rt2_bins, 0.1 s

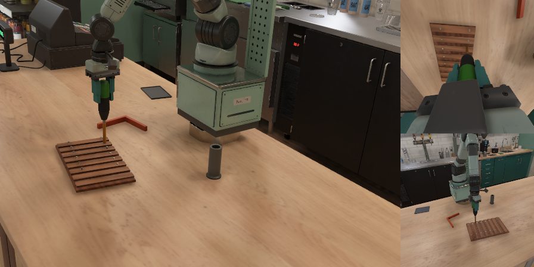R 420 -53 194, 0 0 -100, -100 -9 0, 36. Camera 1018 1282 736, -54 -73 -41, -82 57 6

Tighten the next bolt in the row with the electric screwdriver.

0 128 128 128 128 128 128 184
